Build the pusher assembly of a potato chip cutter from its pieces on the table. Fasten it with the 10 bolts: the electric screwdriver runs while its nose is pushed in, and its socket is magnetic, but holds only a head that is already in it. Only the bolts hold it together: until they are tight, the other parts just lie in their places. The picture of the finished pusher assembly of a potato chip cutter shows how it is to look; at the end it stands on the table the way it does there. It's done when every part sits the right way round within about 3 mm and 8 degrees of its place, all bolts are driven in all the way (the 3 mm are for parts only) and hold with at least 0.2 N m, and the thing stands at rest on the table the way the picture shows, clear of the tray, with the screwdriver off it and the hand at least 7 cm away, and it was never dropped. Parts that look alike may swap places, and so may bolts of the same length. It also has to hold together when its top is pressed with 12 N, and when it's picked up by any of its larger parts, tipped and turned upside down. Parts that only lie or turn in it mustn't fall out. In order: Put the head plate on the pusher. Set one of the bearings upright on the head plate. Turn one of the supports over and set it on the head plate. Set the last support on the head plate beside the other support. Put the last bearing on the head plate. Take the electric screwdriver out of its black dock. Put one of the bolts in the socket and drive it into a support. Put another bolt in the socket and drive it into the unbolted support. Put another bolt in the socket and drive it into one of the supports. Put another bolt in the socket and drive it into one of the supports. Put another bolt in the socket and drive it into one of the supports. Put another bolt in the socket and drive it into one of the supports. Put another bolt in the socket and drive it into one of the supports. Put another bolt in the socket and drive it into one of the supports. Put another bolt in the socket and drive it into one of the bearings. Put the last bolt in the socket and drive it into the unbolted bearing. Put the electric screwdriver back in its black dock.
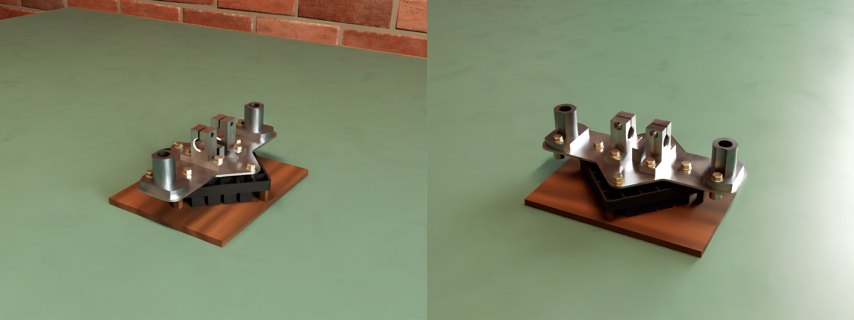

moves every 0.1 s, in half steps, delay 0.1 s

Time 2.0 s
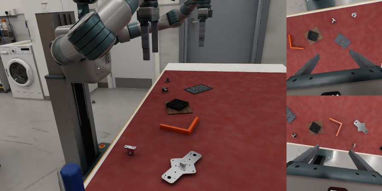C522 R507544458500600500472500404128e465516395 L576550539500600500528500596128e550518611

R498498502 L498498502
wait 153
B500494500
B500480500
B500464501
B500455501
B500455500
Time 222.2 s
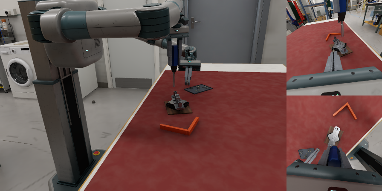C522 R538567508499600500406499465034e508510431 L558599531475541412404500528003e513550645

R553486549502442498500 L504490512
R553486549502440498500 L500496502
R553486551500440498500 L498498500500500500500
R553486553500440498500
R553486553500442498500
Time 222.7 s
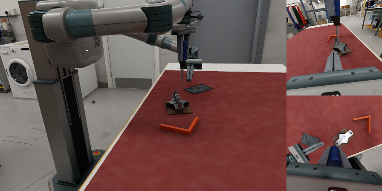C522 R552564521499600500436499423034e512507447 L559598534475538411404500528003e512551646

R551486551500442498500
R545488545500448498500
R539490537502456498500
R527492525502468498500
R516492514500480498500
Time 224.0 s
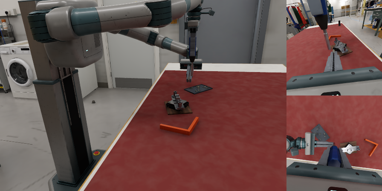C522 R563562532500600500473500404034e513504464 L559598534475538411404500528003e512551646

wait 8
R496496498
R492496498
R488498500
R486498500
R486498502
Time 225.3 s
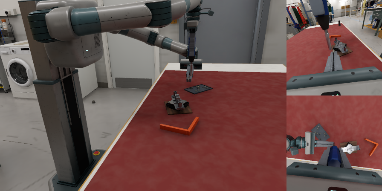C522 R562563532500600500473500404034e513505463 L559598534475538411404500528003e512551646

R486498502
R486498502
R486498500
R490498500502500500500 L498496498
R494498498
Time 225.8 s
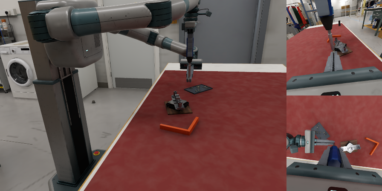C522 R560563533500600500473500404034e513505462 L559598534475538411404500528003e512551646

R496500498
hold
R496500500
hold
R496500498
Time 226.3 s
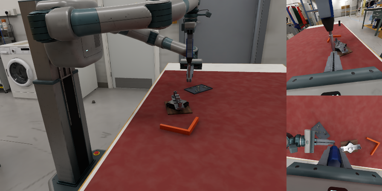C522 R560564533500600500473500404034e513506462 L559598534475538411404500528003e512551646

hold
R498500498
R496494498
hold
R496494500
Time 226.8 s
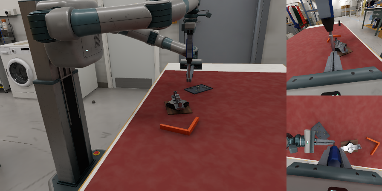C522 R560564533500600500473500404034e513506462 L559598534475539411404500528003e512550646

hold
hold
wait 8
R498496496
R498496494
R498496492
